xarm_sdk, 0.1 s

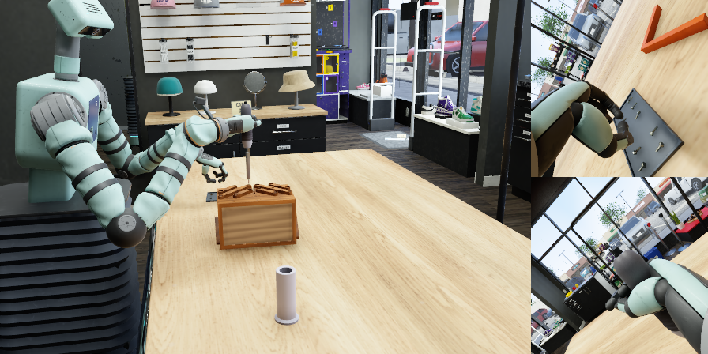R 552 -108 321, 46 89 1, 89 -46 2, 0, tips 11 45 98, 17 27 97, 5 36 64. L 465 177 59, 16 17 -97, -97 18 -13, 0, tips 15 -30 90, 16 -49 92, 5 -36 62. Base. Camera 355 -1507 543, 16 95 -27, 99 -17 -3
right.set_servo_cartesian([552.4, -108.2, 321.0, 75.3, -88.8, 167.5])
right.set_gripper_position(0)
right.move_thumb(10.6, 45.1, 98.3)
right.move_index(17.0, 26.9, 96.8)
right.move_middle(5.0, 35.6, 64.0)
left.set_servo_cartesian([464.9, 177.1, 59.1, -172.3, 11.2, -99.1])
left.set_gripper_position(0)
left.move_thumb(14.6, -30.3, 90.2)
left.move_index(15.5, -48.7, 91.5)
left.move_middle(5.5, -36.5, 62.2)
base.move(0.0, 0.0, 0.0)

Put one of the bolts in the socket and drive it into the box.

right.set_servo_cartesian([552.1, -108.0, 321.5, 86.3, -88.8, 156.6])
right.move_thumb(18.7, 58.6, 90.6)
right.move_index(19.1, 16.1, 89.0)
right.move_middle(5.2, 35.9, 61.7)
left.set_servo_cartesian([462.8, 181.1, 40.7, -175.6, 4.4, -95.1])
left.move_thumb(14.6, -30.1, 90.2)
left.move_index(15.2, -48.2, 91.8)
left.move_middle(5.2, -36.6, 61.8)
base.move(0.0, 0.2, 0.0)
